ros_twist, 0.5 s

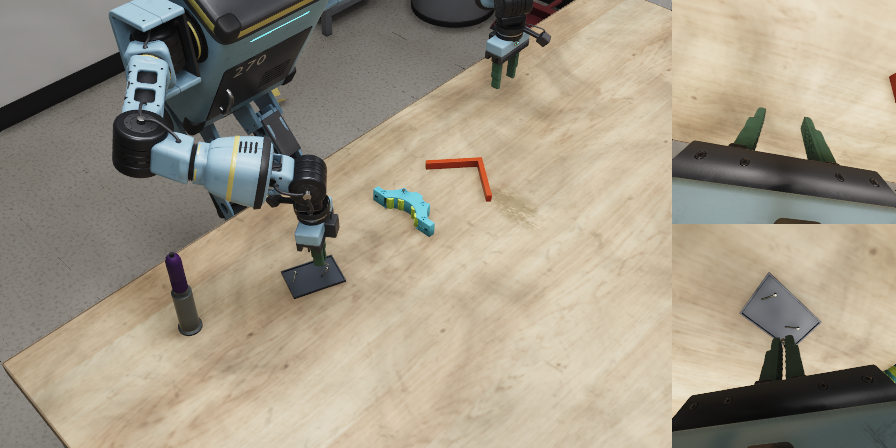R 568 -260 66, 3 4 -100, -56 83 1, 6. L 473 435 104, 0 0 -100, 4 -100 0, 50. Base. Camera 1423 -960 1251, -54 47 -70, 68 73 -4

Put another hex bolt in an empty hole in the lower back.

right_twist: {linear: {x: 0.017, y: 0.114, z: 0.025}, angular: {x: -0.12, y: 0.51, z: -1.19}}
right_gripper: {position: 0.000}
left_twist: {linear: {x: 0.000, y: 0.000, z: 0.000}, angular: {x: 0.00, y: 0.00, z: 0.00}}
left_gripper: {position: 0.050}
cmd_vel: {linear: {x: 0.000, y: 0.000}, angular: {z: 0.000}}
